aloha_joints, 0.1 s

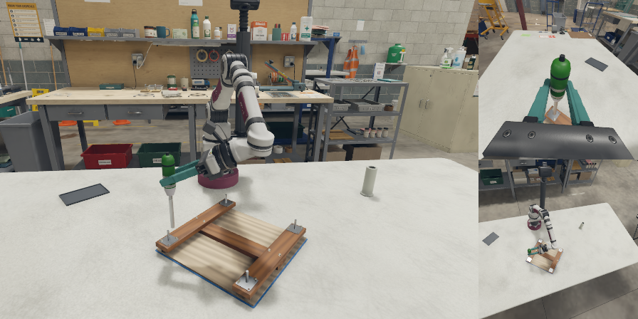R joints -8 48 81 -94 107 -81, 434 -150 977, -16 -90 -41, -98 18 -1, 31. Camera 1093 -66 1278, -92 13 -36, 13 99 2
[-0.146, 0.834, 1.422, -1.648, 1.863, -1.414, 0.39]

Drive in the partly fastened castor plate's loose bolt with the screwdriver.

[-0.148, 0.851, 1.422, -1.638, 1.852, -1.401, 0.00]
